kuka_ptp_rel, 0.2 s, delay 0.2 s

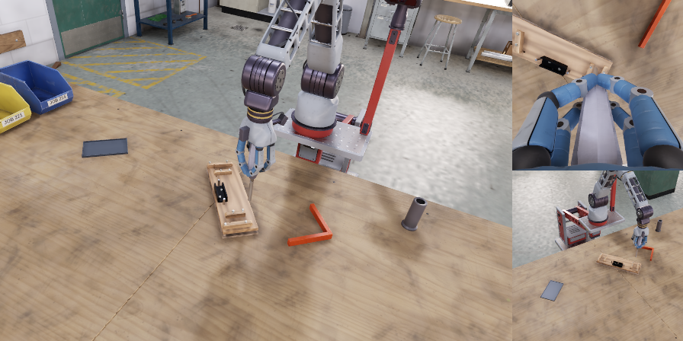R joints 1 25 100 0 56 -66, 847 -12 202, -1 0 -100, 42 91 0, 0, tips 20 -6 143, 18 5 145, -18 3 145, -18 -7 146. Torso joints 345. Base. Camera 1562 265 764, -75 -28 -59, -42 91 9

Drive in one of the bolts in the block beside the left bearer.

PTP_REL {A1 1.03, A2 0.95, A3 -0.71, A4 0.07, A5 -0.47, A6 -0.09}
